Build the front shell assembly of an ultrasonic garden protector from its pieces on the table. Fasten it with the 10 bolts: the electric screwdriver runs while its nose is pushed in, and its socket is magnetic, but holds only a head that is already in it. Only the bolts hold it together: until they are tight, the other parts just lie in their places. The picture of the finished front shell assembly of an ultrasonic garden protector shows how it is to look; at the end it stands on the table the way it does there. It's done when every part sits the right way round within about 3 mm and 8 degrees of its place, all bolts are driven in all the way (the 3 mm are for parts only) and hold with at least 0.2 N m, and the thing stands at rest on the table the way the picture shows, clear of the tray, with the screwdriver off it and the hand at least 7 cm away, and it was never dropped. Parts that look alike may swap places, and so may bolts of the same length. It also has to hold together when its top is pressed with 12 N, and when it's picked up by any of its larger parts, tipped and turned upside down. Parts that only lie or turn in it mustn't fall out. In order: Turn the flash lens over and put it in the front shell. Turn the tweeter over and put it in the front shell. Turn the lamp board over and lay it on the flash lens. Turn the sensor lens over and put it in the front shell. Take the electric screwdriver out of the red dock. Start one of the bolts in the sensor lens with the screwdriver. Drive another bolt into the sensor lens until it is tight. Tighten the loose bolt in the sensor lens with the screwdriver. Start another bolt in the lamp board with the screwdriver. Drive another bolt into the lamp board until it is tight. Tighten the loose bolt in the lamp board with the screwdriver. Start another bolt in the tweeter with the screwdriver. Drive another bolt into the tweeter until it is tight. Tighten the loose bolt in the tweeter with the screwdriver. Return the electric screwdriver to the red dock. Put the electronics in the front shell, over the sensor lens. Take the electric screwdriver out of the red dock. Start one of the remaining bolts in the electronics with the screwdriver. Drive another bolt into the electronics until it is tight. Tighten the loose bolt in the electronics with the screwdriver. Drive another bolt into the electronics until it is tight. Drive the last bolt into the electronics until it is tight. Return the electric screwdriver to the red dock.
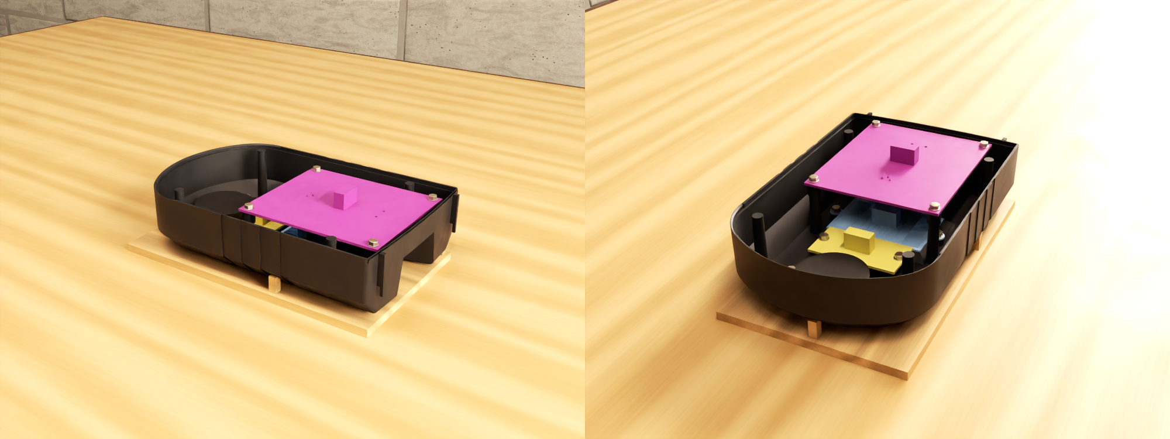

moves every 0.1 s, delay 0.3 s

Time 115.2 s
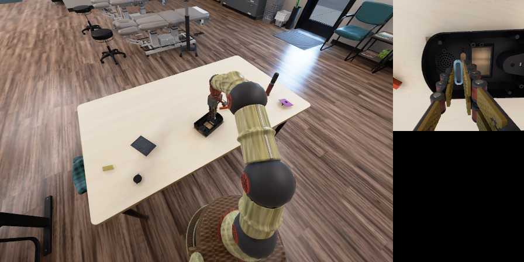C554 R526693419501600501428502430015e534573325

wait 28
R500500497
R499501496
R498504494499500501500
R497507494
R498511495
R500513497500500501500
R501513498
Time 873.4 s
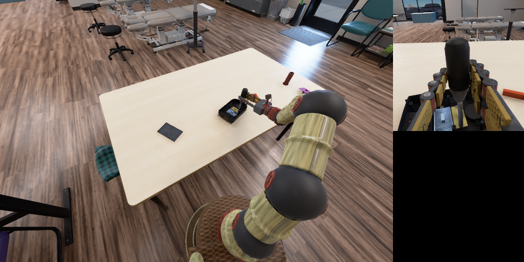C554 R574659433446518582584501555036e578570313

hold
hold
hold
hold
hold
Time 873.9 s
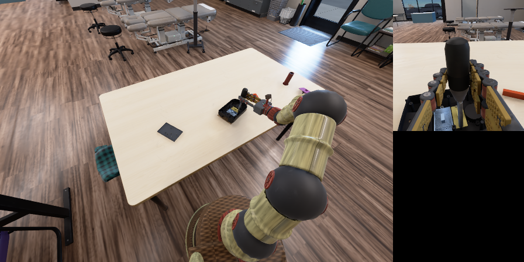C554 R574659433446518582584501555036e577570313

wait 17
R498504499
R498500499
R498497500499500499500
R496496503497500498500
R493498506494500496500
R489500511491500493500
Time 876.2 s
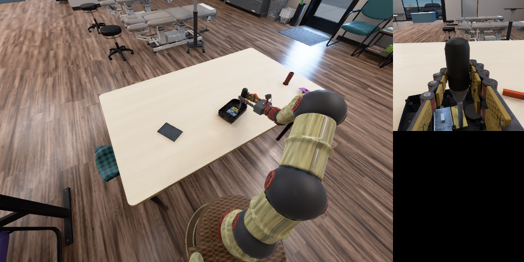C554 R574659433446519582584501555036e577570313

R487501514488500491500
R486502517486500491500
R485504518486500491500
R485505519486500491500
R486505518488500491500
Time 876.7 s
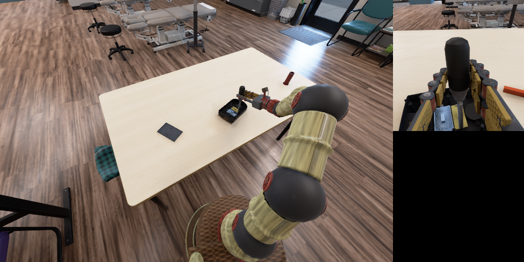C554 R571658437448535578584501555036e573564311

R488505516490501492500
R491504513493501494500
R494502509496500496500
R496498505497500498500
R495492504
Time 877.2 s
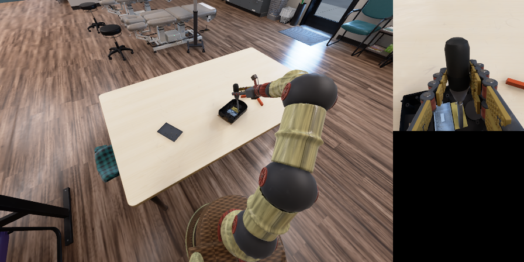C554 R565662446457563565584501554036e566560316

R494483506501500500500
R492474508
R492471509
R494475508
R494482504500499499500
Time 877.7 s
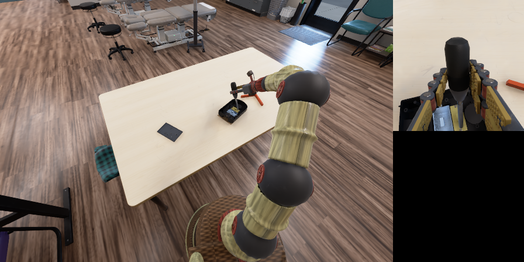C554 R563661449460568561584501554036e563560318

R492489497500498498500
R485493490500495496500
R475494481499492493500
R467493476498488491500
R460492471497486489500
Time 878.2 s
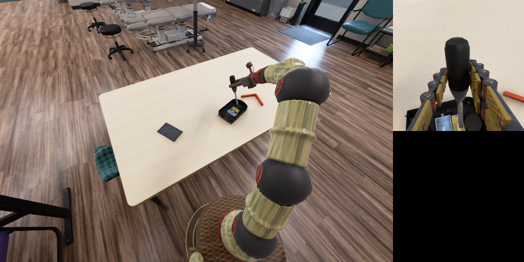C554 R559651452460569561583499555036e561558317

R457493468496484488500
R455493467496482488500
R455493467496481489500
R455494467496481490500
R455496466496481491500
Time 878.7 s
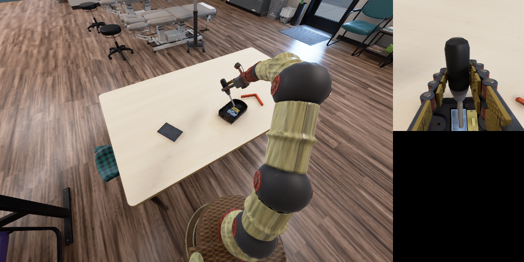C554 R543649441461577550570489571036e553551311

R456496467496481492500
R456497467496481492500
R456498467496480493500
R456499467496480494500
R456500467495479495500
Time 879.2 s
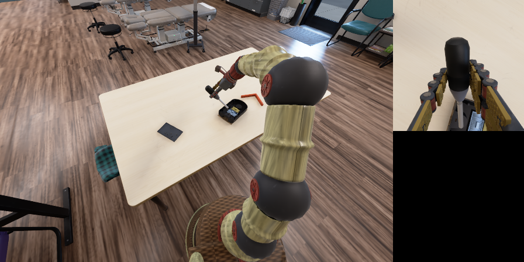C554 R521648425462587533541484590036e544545305

R456501467495479496500
R456502467495479497500
R456503467496480497500
R457503467496480498500
R457504467495479499500
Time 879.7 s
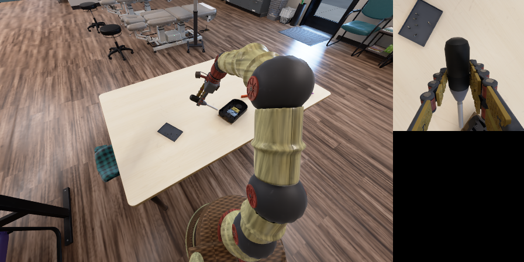C554 R498649409464592513506488599036e535544302

R459506468495479500500
R459508469495479501500
R458509468495479502500
R457509468494480503500
R457509467494480504500
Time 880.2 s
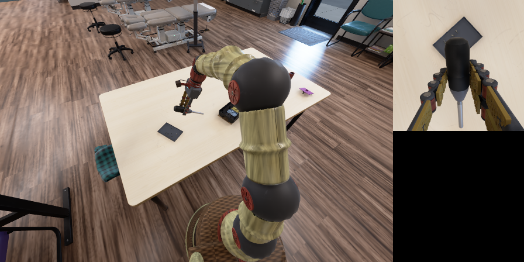C554 R476652393467594493470496595036e526545303

R457511467495480505500
R457512467495480505500
R457511468495481506500
R458512469494482506500
R462512472495484506500
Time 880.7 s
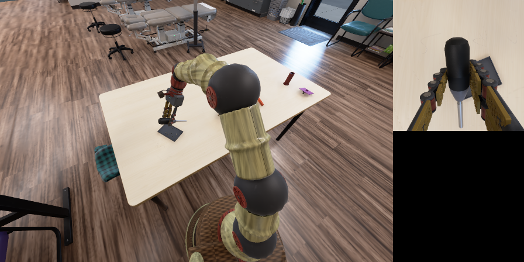C554 R454658376469591473438502579036e516550307

R471512477496487505500
R480509484497491505500
R491506491
R498503497499499502500
hold
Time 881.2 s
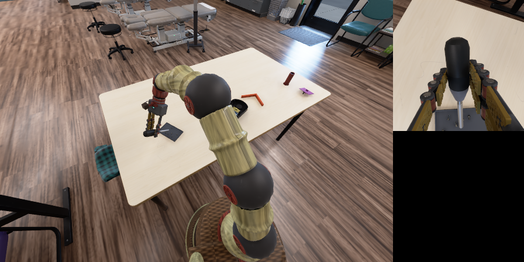C554 R434665362472586457418502557036e504558311

hold
hold
hold
hold
hold
hold
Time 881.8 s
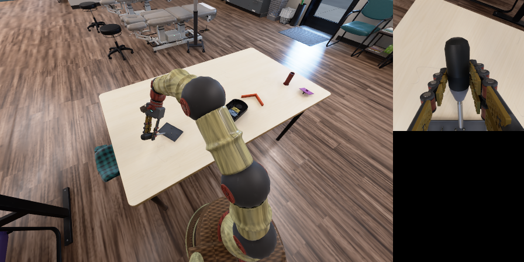C554 R431668360471584454415500553036e502560313

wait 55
R500498500
R499499501
R499499503
R499499503500501500500
R498499504
R498500504500501500500
R497500504501501500500
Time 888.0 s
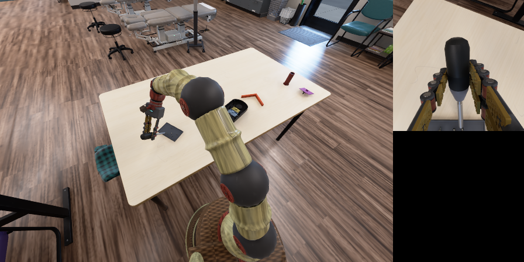C554 R431668361471584454415500553036e501561313

R497500504501502500500
R497499503
R498499503500501500500
R498500503500501500500
R499500503
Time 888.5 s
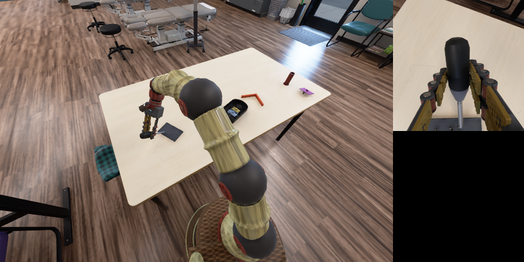C554 R429670363471585455417500556036e500563315

R500500502
R501501501
R502502500
R502502500
R502501500
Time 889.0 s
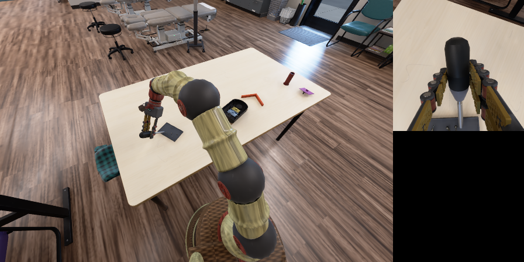C554 R428671365470584456417501556036e500564316

R501501500
R501497499
hold
hold
hold
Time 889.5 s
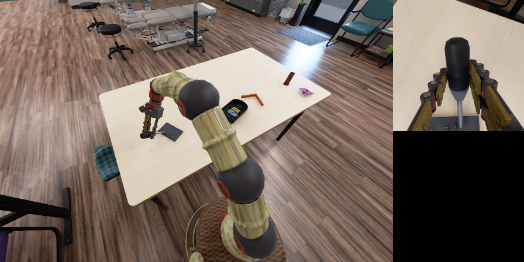C554 R428673365471585456417501556036e499565317

hold
hold
hold
hold
R501497499
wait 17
R501495499
R501493499
R502491498
R504492495500499500500
R506494493500498500500
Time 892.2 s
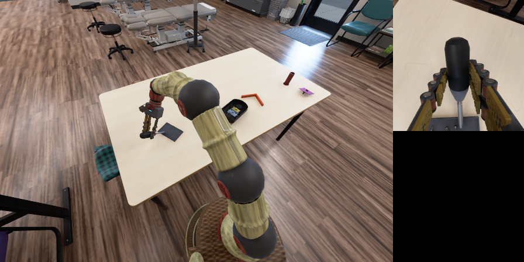C554 R428672365470585456417501556036e499565316

R507497492500498500500
R507499494
R506500496500499500500
R504500500
R503500502
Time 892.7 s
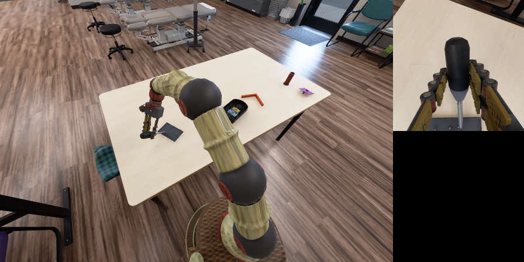C554 R429670363471585455416500555036e500563315

R503500503
R503500503
R503500502
R504500502500499500500
R506499503500495500500
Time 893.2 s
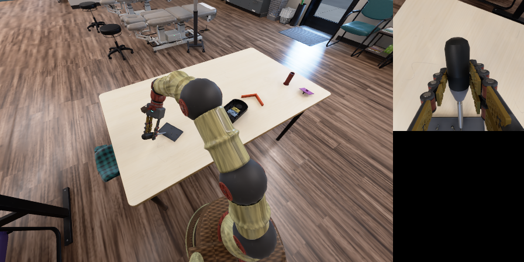C554 R431672363472585455416501554036e501563315

R508499505500491500500
R509499508500487500500
R510499510499484500500
R510498510499484501500
R510498510499487501500
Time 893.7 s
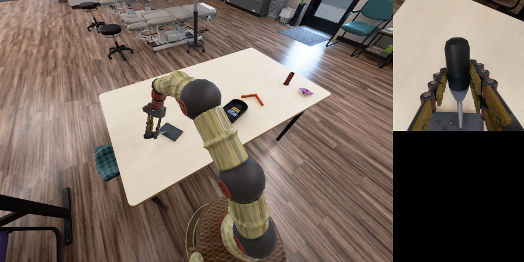C554 R433673365475585454413501549036e500565317

R506499510499491501500
R502499511
R499499512
R499499512499500500500
R499498510
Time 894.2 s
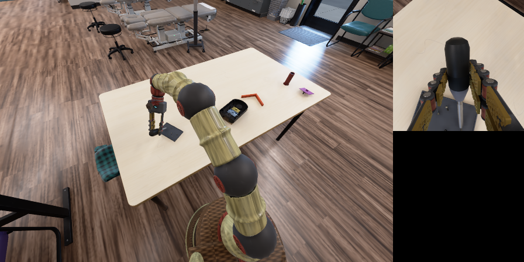C554 R437673371486585449404500527036e497572323

R499498507
R500498503
hold
hold
hold
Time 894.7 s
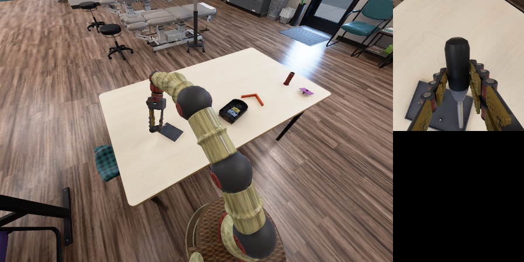C554 R436673376487585449403501526036e496577327

hold
hold
hold
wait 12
R501498500
R500498501
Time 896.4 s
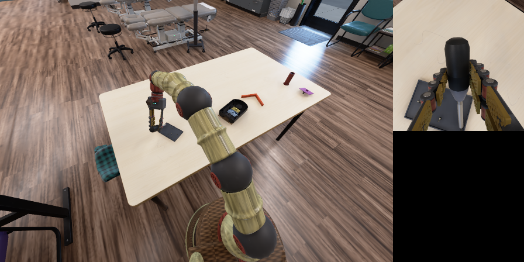C554 R436673377487585449403501526036e496578327

R500498503
R500497503
R501496504
R502496504
R503496503
R503496501
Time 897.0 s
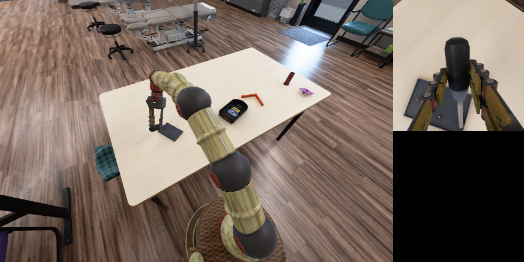C554 R436673378487585449403501526036e496579328

R502497499502499501500
R501499496504500500500
R500501494505500499500
R500503493506500498500
R500504493507500498500
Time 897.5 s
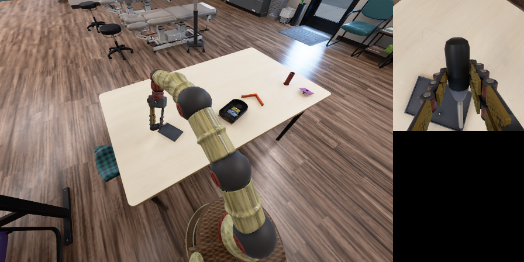C554 R436672379487585449403501526036e496579328

R500504493507500498500
R499503493507500499500
R500504494507500499500
R500505494508500498500
R500504493507500498500
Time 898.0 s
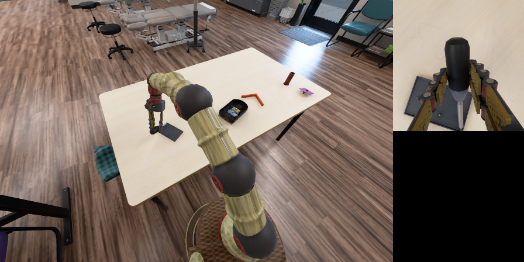C554 R436675376490591459403501526036e496573323

R500503493507499498500
R501504493507500499500
R500504494507500499500
R500504493507500498500
R500504493507500498500
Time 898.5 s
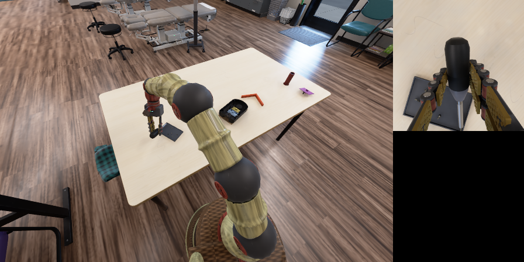C554 R435679373493595470403501526036e495568317

R500503493507500498500
R501503494507500499500
R501503495505500499500
R501503497503500499500
R500501499
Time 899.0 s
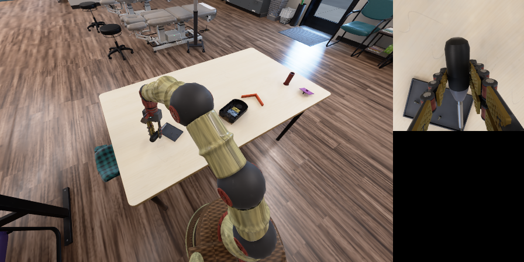C554 R435683371496598482403500526036e495563310

R500500499
hold
hold
hold
hold
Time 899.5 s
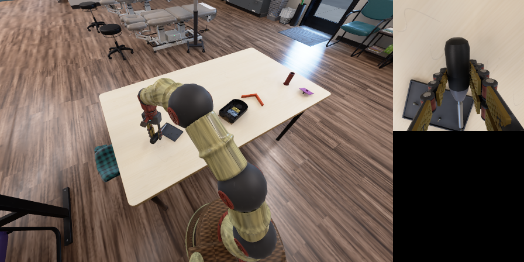C554 R435685370497599486403500526036e494562308

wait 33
R501497500
R501497501
R500498503
R500498504
R500498503
R501498502
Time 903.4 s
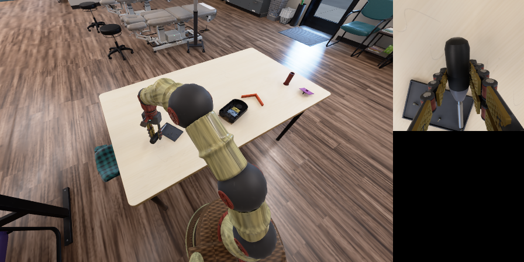C554 R435685370497599486403500526036e494562309

R501499502
R502499503
R502499504
R502499504
R502499504
